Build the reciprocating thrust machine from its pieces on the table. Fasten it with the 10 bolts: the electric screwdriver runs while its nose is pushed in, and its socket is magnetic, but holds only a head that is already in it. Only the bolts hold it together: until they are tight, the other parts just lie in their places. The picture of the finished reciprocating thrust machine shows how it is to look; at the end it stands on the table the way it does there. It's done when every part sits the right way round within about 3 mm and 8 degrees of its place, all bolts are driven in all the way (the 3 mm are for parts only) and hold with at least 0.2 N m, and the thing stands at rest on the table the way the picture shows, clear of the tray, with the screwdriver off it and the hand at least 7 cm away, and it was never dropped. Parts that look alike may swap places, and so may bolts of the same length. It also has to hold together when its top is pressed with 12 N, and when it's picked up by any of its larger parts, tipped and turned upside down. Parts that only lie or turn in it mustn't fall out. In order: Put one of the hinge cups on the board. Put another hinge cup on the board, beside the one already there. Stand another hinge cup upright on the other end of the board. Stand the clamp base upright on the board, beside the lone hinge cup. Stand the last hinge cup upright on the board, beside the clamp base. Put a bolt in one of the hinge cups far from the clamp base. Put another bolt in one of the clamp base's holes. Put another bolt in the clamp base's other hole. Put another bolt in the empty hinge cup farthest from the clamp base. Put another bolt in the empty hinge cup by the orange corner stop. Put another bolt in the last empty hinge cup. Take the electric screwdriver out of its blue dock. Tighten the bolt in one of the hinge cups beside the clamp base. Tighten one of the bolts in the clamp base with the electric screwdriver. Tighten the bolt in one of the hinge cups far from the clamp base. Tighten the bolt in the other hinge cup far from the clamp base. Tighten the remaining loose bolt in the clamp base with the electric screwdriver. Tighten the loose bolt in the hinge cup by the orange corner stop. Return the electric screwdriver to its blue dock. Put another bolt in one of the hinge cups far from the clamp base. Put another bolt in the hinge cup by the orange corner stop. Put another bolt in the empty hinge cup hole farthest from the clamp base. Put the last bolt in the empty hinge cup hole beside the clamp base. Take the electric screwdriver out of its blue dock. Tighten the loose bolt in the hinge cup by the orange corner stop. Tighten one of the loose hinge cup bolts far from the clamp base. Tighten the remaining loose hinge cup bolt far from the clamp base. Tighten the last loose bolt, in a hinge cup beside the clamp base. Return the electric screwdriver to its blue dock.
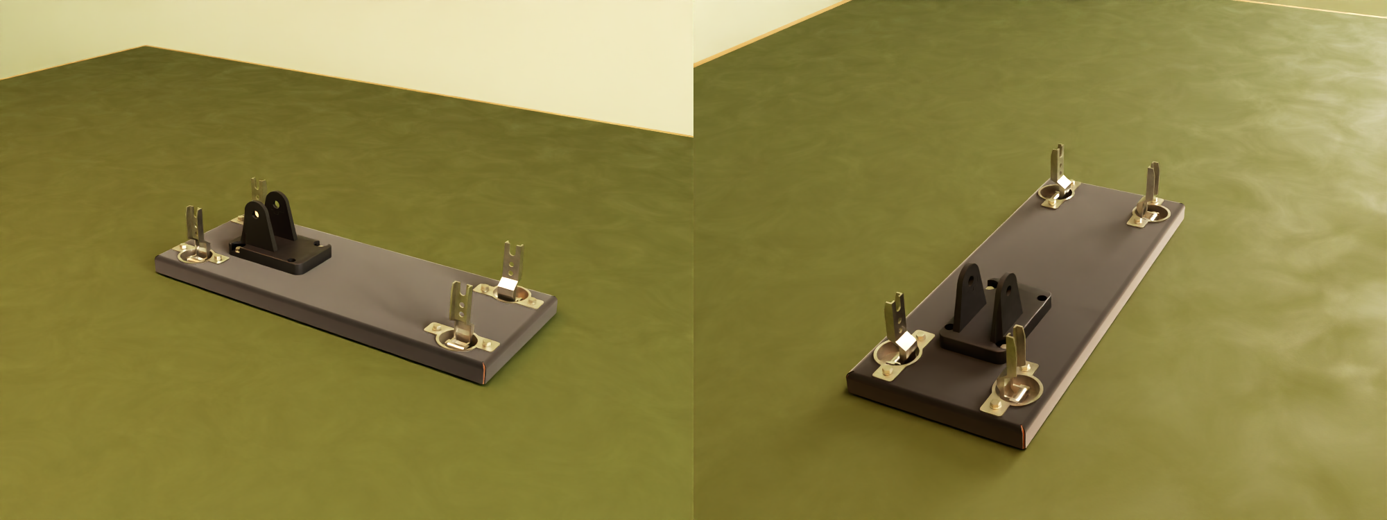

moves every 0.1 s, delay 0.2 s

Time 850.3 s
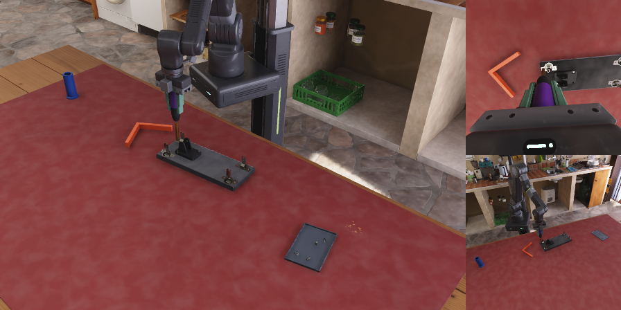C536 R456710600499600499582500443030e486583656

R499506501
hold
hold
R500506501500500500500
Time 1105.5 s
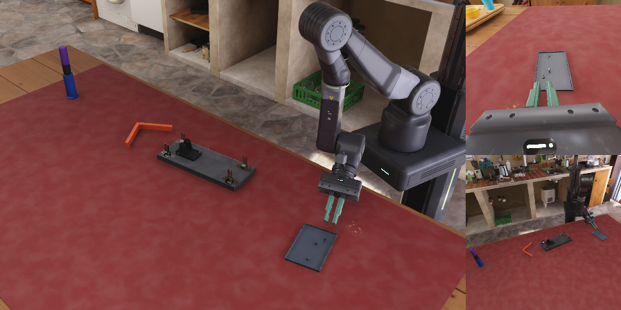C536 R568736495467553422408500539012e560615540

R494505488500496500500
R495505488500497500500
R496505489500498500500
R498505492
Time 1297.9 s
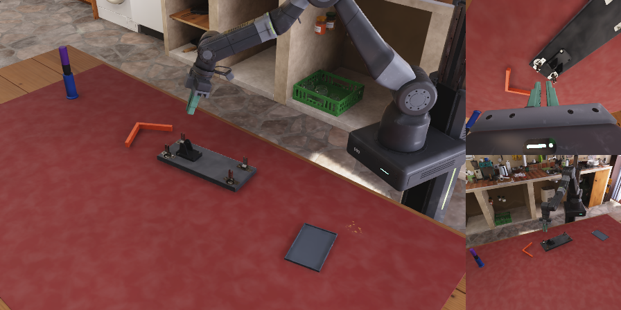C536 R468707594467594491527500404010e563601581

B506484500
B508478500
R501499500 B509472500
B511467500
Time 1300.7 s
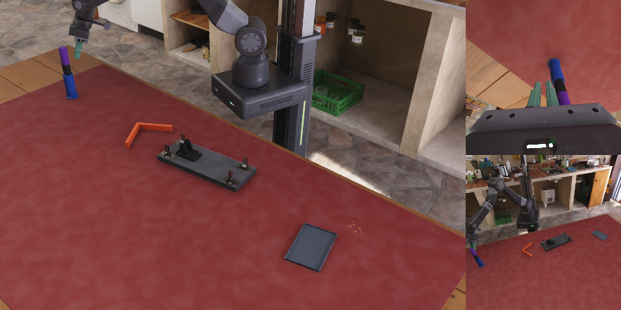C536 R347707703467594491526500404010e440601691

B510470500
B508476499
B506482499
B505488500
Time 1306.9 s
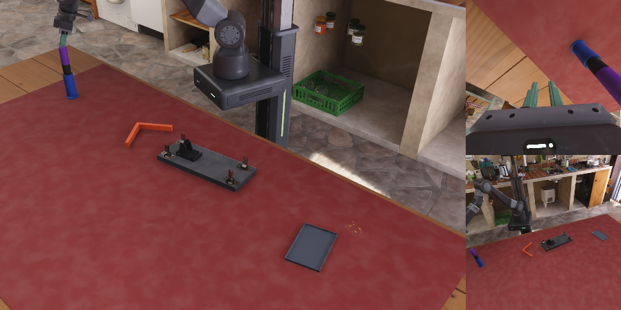C536 R333704714469595492526500403021e429599701

R513468466503502489512
R515474465503502488500
R515482466503503489508
R513491470502502490500
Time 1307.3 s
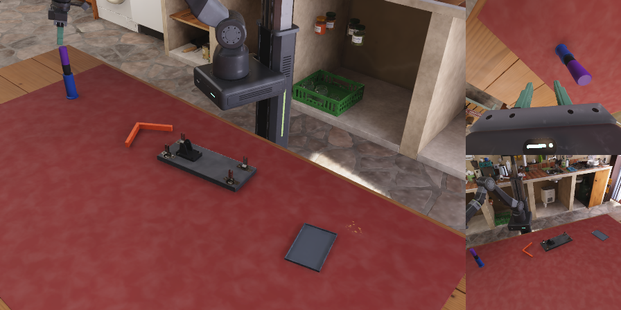C536 R337691701483599496523500403045e432597693

R511496475502502491503
R508499482501502494500
R505501488501501496500
R503500494
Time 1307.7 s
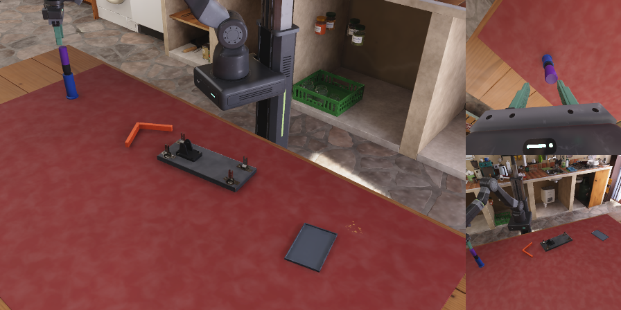C536 R342687689497600500519500402056e431598688

hold
R502499500
hold
hold
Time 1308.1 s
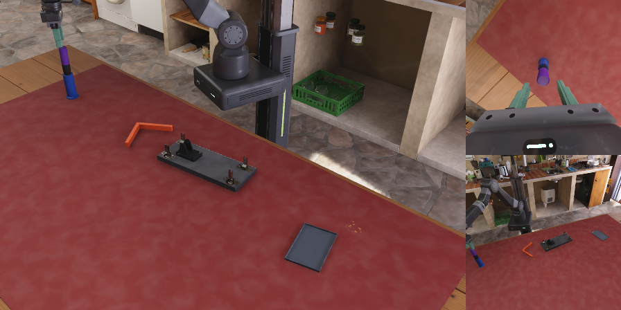C536 R343687687500600500519500402056e431599687

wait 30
R501500500500500500497
R501503500
R502508500500500500490
R502516500500500500495
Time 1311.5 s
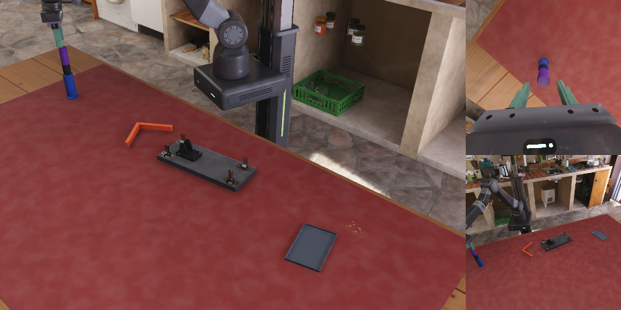C536 R343688687500600500519500402055e431599687

R502524500
R501530500
R501532500500500501496
R501529500
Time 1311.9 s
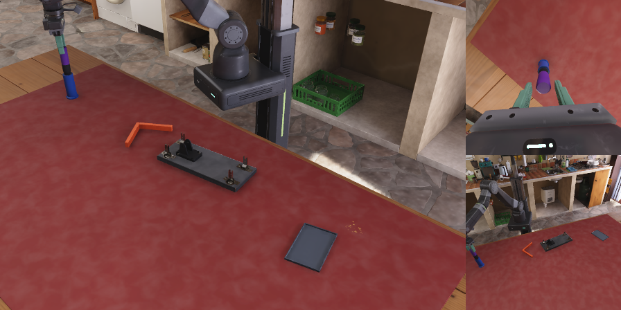C536 R343699687501600500519500402046e428602686

R502525500
R501519500
R501513500
R501507499
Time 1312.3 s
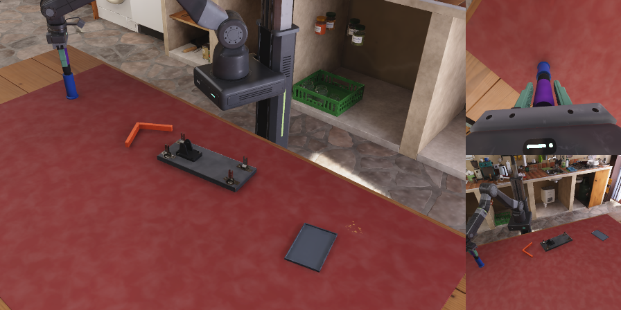C536 R343710687500600500519500402042e424606686

R501503499
hold
hold
R502500500500500500460
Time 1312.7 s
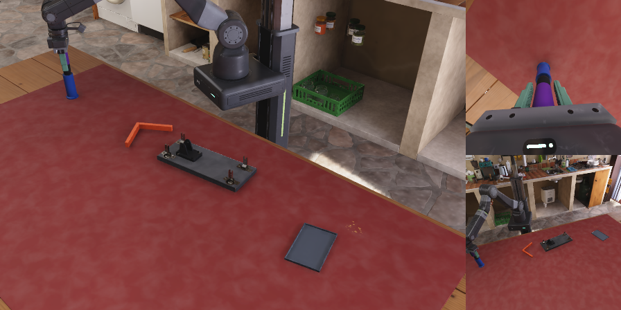C536 R343712687500600500519500402042e423606685

R501500500500500500460
R501500500500500500460
R501500500500500500470
hold
hold
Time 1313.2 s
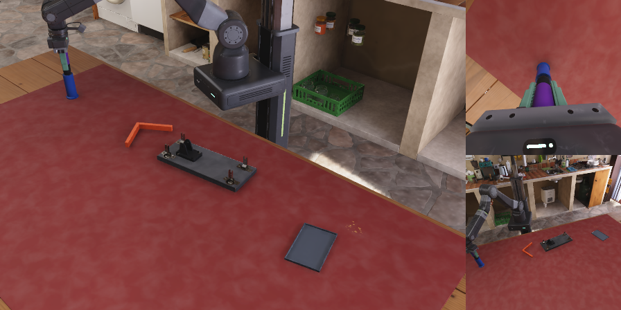C536 R343712687500600500519500402030e423606685

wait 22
R501496501
R501490501
R501479501
R501470500
R501465499
R501462499
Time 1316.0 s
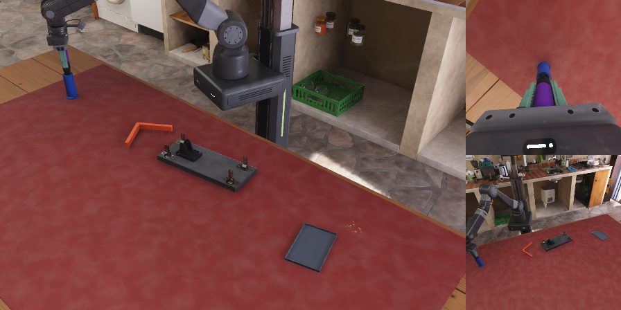C536 R343707687500600500519500402030e426604686

R502462498500499500500
R505464496
R511472490500498500500
R519481482500496500500
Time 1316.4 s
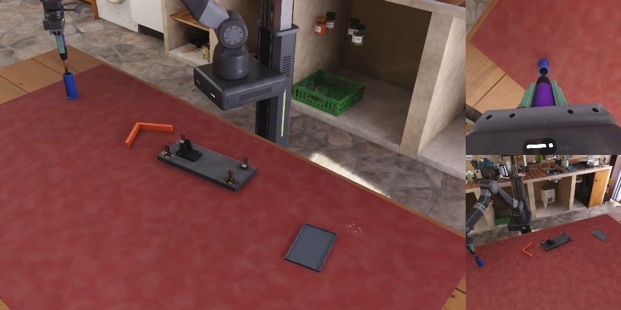C536 R343693687500600500520500402030e430600687

R528491474500495500500
R534498468500494500500
R537501465500493500500
R538501464500492500500
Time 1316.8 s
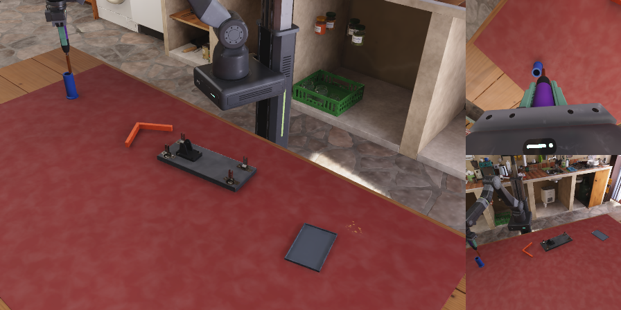C536 R352685677500600500526500403030e441592683

R538502464500493500500
R537502464500493499500
R537502464500492499500
R537502464499492500500
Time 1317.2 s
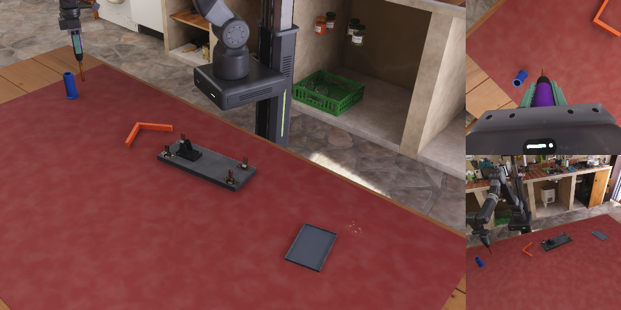C536 R366686663499600500535500406030e449587679

R537502464499493500500
R537502464500493500500
R537503463500493500500
R537503463499493500500
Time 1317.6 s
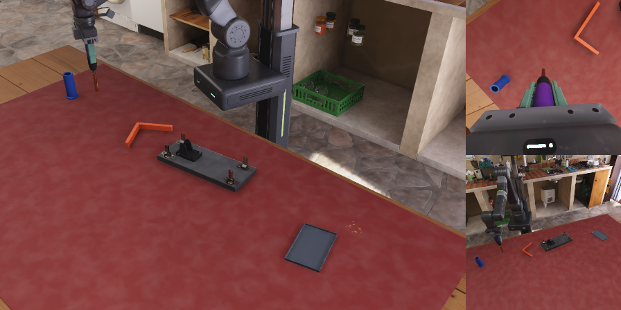C536 R382687647500600500546500411030e459583674

R537502464500493499500
R537502466500493499500
R537503465499492500500
R537502465499492500500
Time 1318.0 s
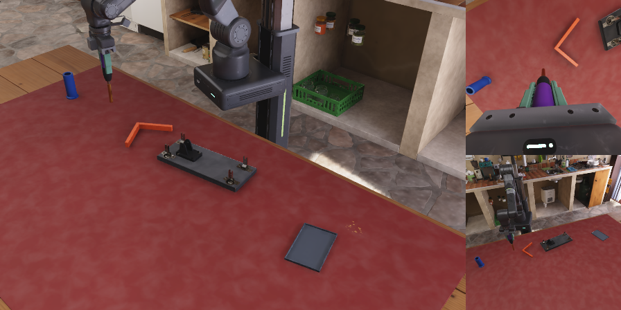C536 R399689630500600500555500417030e467582669

R537502464500493500500
R537502464500493500500
R537503464500493499500
R536502464499493499500
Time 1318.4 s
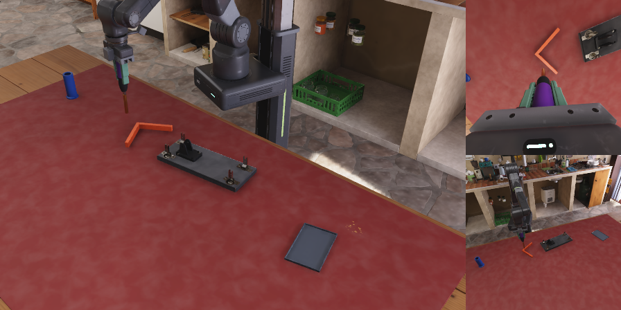C536 R415691614499600500564501424030e474581664

R536502464499492500500
R536502465499492500500
R536503466500493500500
R536503466500493500500
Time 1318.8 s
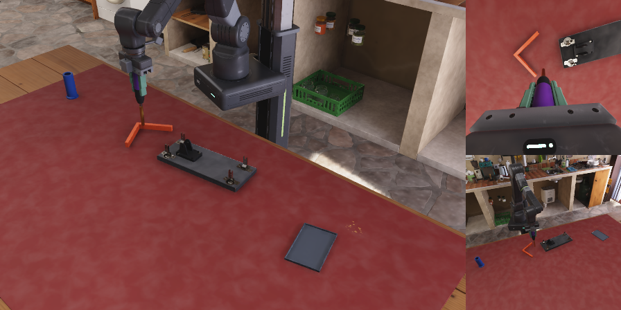C536 R431693597500600500573500431030e480583657

R535504468499493499500
R531506471499494499500
R523509478499495500500
R516513485500497500500
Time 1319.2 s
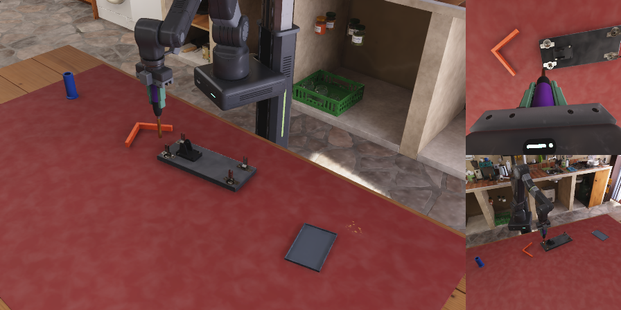C536 R448695580500600500581500441030e486586647

R508512493
R503509499
R501504502499499500500
hold
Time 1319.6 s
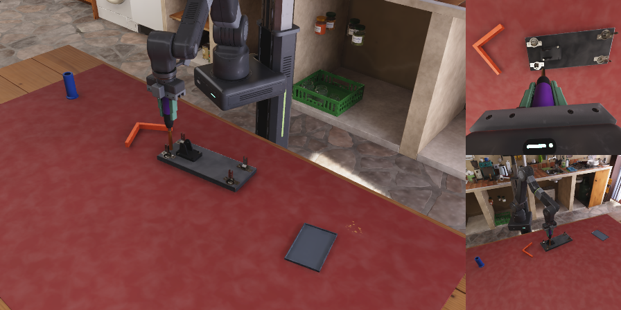C536 R454701574500600500583500444030e487589642

R500499501500500500500
hold
hold
hold
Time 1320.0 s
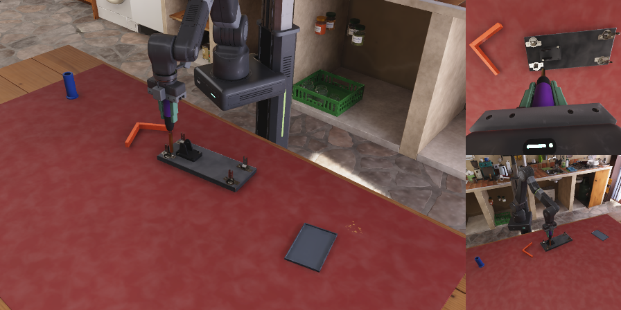C536 R454702574500600500583500444030e487589642

hold
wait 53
R502500501501500501500
R504502501502500503500
R507505501504500506500
